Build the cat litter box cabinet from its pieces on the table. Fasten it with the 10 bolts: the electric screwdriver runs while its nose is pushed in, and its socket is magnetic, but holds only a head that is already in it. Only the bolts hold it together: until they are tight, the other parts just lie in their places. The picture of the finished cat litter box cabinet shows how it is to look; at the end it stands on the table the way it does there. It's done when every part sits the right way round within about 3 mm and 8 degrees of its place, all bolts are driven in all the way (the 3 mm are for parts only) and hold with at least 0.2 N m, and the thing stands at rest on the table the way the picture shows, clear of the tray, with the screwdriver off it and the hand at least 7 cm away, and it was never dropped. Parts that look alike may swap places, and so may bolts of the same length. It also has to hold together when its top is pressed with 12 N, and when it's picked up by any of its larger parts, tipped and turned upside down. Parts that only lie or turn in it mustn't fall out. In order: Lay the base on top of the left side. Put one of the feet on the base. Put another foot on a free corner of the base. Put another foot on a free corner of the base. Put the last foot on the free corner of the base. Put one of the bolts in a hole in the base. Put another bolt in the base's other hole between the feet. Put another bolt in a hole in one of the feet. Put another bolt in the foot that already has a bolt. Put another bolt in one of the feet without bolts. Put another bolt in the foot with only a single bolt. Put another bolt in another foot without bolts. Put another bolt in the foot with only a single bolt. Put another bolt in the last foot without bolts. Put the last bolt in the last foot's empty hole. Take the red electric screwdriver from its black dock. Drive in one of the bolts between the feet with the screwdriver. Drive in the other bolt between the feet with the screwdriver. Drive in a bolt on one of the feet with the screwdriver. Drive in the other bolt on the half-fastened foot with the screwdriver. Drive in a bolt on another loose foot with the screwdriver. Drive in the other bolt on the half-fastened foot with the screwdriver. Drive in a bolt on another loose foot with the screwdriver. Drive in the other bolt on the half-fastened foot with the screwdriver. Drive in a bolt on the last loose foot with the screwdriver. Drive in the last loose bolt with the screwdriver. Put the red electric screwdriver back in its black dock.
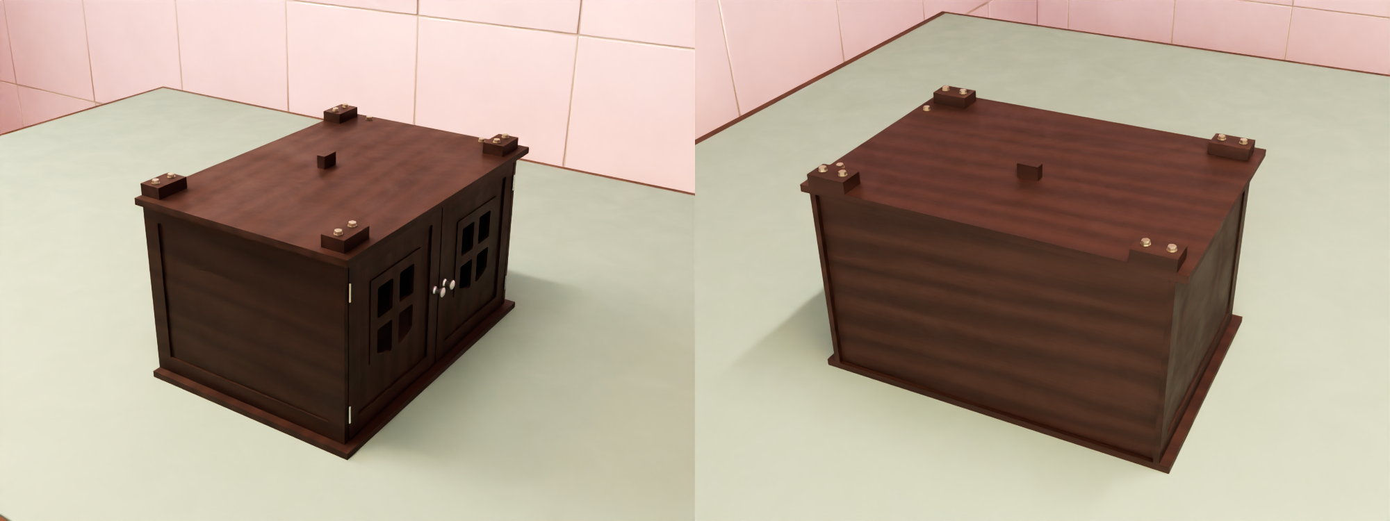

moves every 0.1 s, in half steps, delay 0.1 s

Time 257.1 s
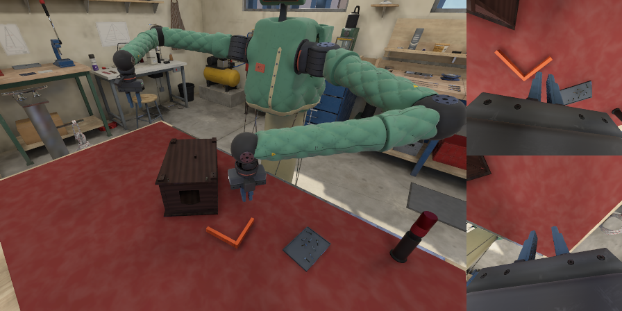C534 R377599508501600500400501492030e384529633 L514632377506600506598493517011e636554381

L581534470463496493500
L579532472463496493500e538500511
L581532472463496493500
L578532474463496493500
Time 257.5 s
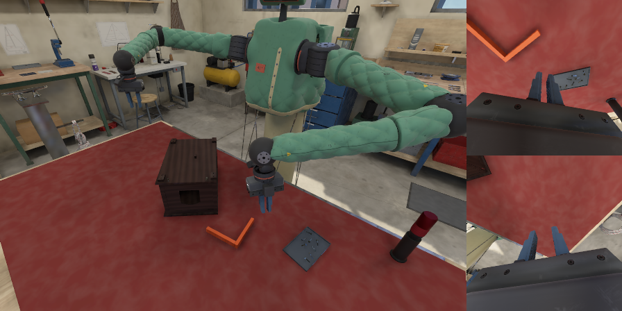C534 R377599507500600500400501492030e384530633 L530639371511597480598494521011e647554384

L578532474463496493500
L576536473465496494500
L579536472462496495500
L578536474462498495500e527512515
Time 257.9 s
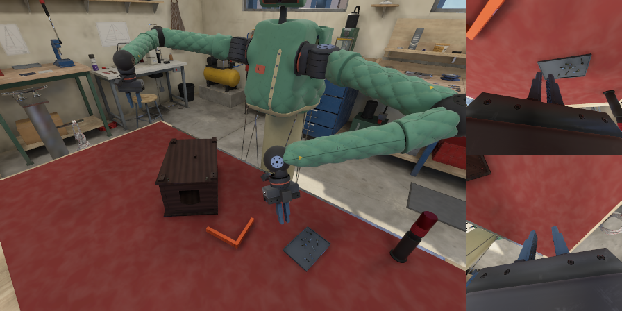C534 R377599507501600500400501492030e384531633 L546646364515588456597496525011e657556388

L574536475464498495500
L561538478470498495500
L540540481480498497500
L522532487488498499500
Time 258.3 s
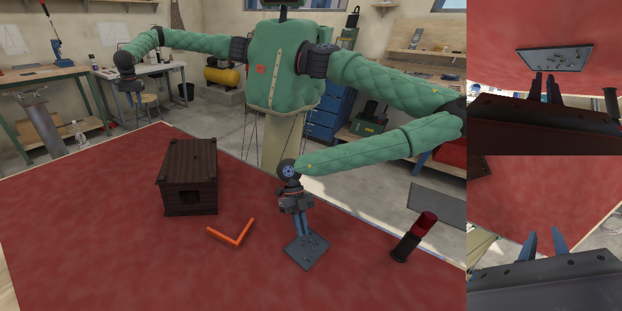C534 R377599508500600500400500492030e384530633 L560655359519574436596500528011e664559391

hold
L502502500
hold
hold
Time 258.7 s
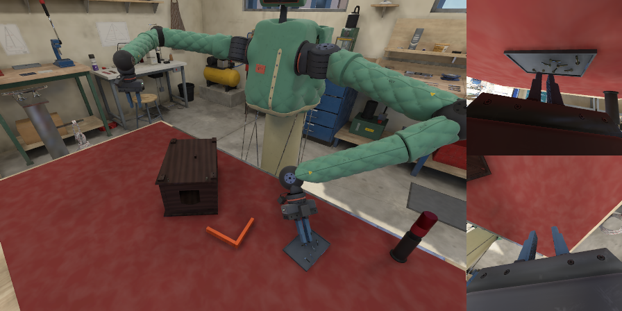C534 R377599507501600500400501492030e384530633 L563659356520571432596501529011e664560391

L501496502
hold
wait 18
L504502491
L508508477
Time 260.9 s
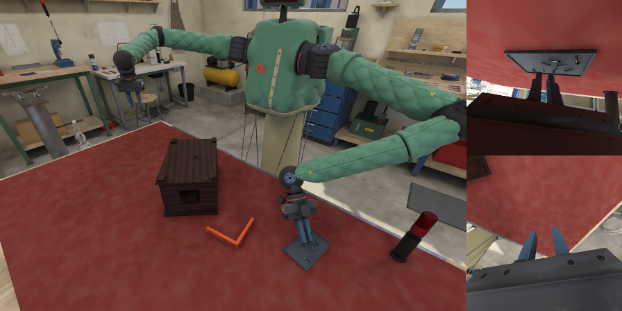C534 R377599507500600500400501492030e384530633 L563659357520571432596501529011e664560391

L512514468500498500500
L514514466
L510512474
L508510483
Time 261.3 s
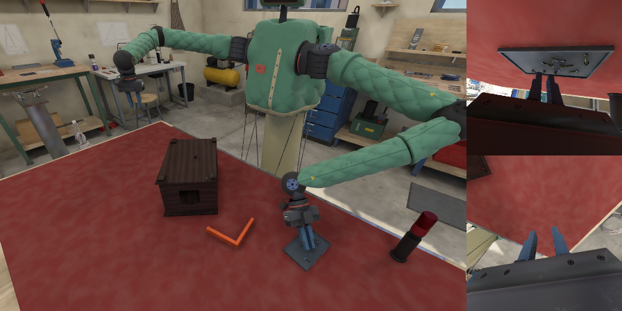C534 R377599507500600500400501492030e384530633 L565662351520571432596501529011e664561391

L504508493
L502506499
L502504500
hold
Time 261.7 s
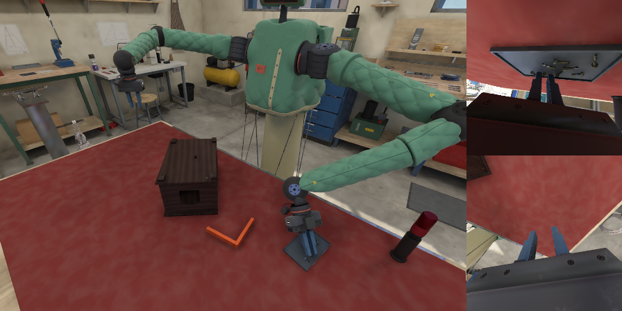C534 R377599507500600500400500492030e384530633 L566664348520571432596501529011e664562391

L501498502500498502489
hold
L502498500500500500500
hold
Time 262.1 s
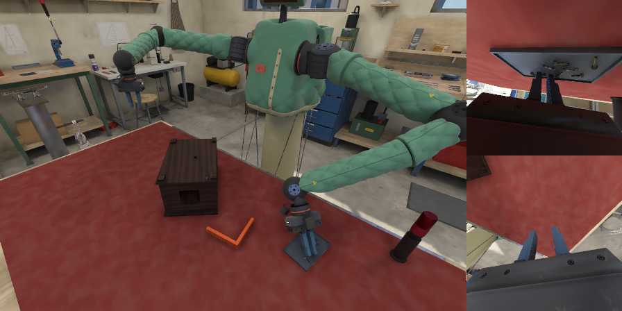C534 R377599507501600500400501492030e384530633 L566665348520571432595501530007e664562391

hold
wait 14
L500498502
L495482503502500499500
L486460507507502498500e489484493
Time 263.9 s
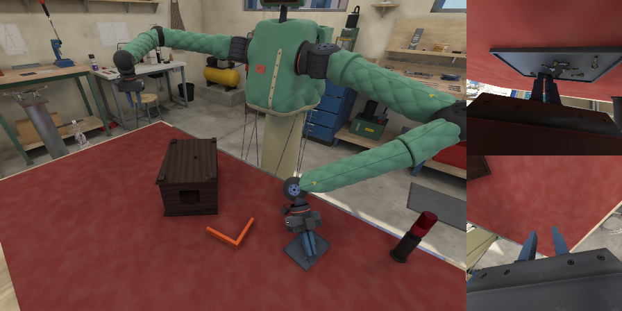C534 R377599507500600500400501492030e384530633 L565665348521571432595501530006e664562391

L464444514515504495500
L440440520522506493500
L422444526529508492500
L411444530531508491500
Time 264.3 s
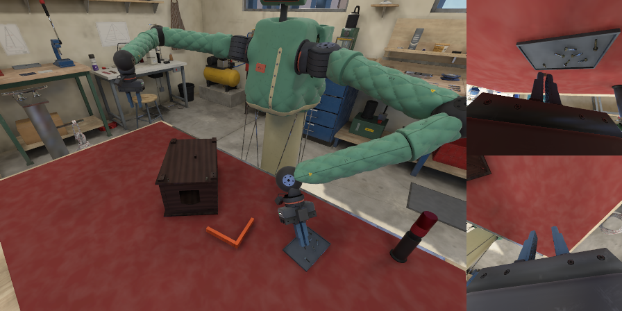C534 R377599508500600500400500492030e384530633 L556654351521578441596493526006e661558390

L411446530531508491500e420482466
Re497504487 L409444529532510493500
L413444528532510495500e419482470
L415446529532510493500
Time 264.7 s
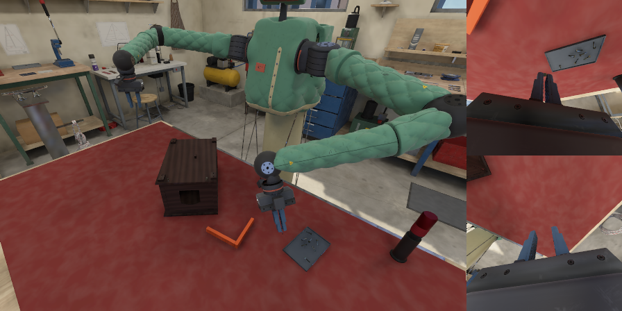C534 R377600507501600500400501492030e384529632 L537644358523588459597483517006e647555384

L411438526530510495500
L411446530532512495500
L411448530532512495500
L408446531533512498500e401490482
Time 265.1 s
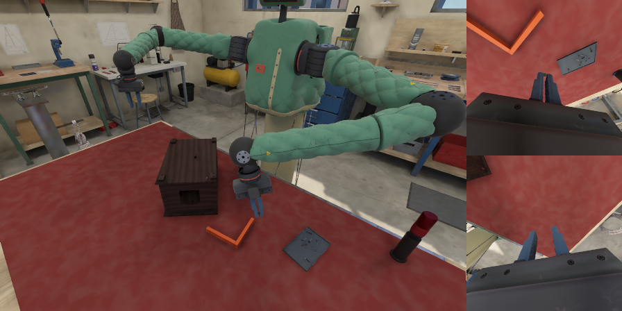C534 R377599507501600500400501492030e384530633 L519632364524594477597476504006e632551379

L408452531533510498500
L406454531533510498500
L406460533531512499500
L406466533531512501500e394506497
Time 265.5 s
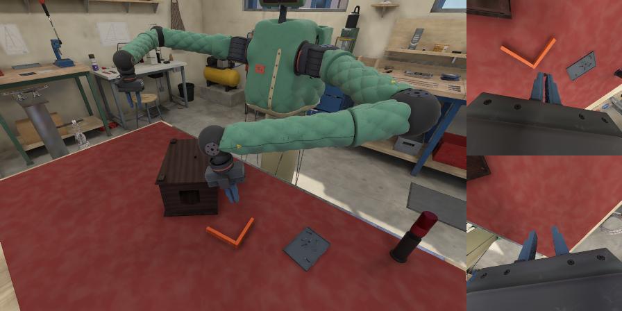C534 R377599508501600500400501492030e384530633 L499622371526597498596474490006e613549377

L408472533531512501500
L406474533533512502500
L404476532532510504500e386520512
Re494496482 L404480532532510504500
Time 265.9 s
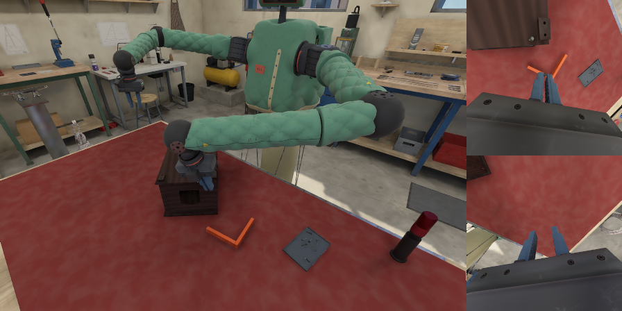C534 R377600508501600500400501492030e384531633 L478617378527595518595478476006e593551377

L404478532532510504500
L403484534532512504500e378526526
L402476530530510505500
L402476532531510507500
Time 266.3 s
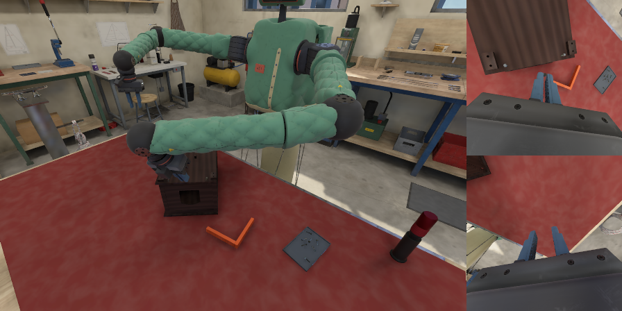C534 R377600507501600500400501492030e384530633 L458613385527589538593487465006e572554381

L408482531531508507500
L419490530527508507500e385522549
L441506523519506505500
L468520513509504504500
